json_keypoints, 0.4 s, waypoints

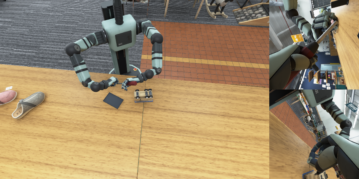R 452 -199 114, 6 45 -89, -50 79 36, 0, tips 15 34 90, 16 44 91, 5 36 58, -8 35 51. L 568 -159 182, 49 -74 -46, 53 68 -51, 0, tips 15 -54 98, 18 -65 105, 4 -33 102, -10 -49 102. Base. Camera 1013 -270 983, -45 18 -87, 40 92 -1
{"right": {"points": [445.0, -252.8, 221.2, 457.3, -207.1, 110.4, 447.3, -191.4, 117.6], "thumb": [14.5, 33.7, 90.5], "index": [16.0, 44.4, 91.4], "middle": [4.9, 36.4, 58.1], "ring": [-8.5, 34.7, 51.4]}, "left": {"points": [508.8, -70.7, 237.6, 573.3, -152.3, 177.0, 562.7, -165.9, 187.2], "thumb": [15.2, -53.9, 98.3], "index": [17.7, -64.5, 105.3], "middle": [4.0, -33.2, 101.8], "ring": [-10.2, -49.2, 102.1]}, "base": [0.0, 0.0, 0.000]}

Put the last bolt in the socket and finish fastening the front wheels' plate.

{"right": {"points": [443.5, -251.3, 222.0, 457.7, -206.9, 110.9, 446.6, -191.6, 117.4], "thumb": [14.7, 36.5, 88.6], "index": [16.7, 42.6, 89.7], "middle": [4.8, 36.3, 58.7], "ring": [-8.5, 34.2, 51.7]}, "left": {"points": [508.4, -70.6, 238.7, 572.8, -152.0, 177.7, 562.2, -165.6, 187.9], "thumb": [17.3, -76.1, 82.2], "index": [17.8, -56.9, 105.3], "middle": [4.9, -26.3, 97.9], "ring": [-10.2, -49.9, 102.2]}, "base": [0.4, 0.4, 0.000]}
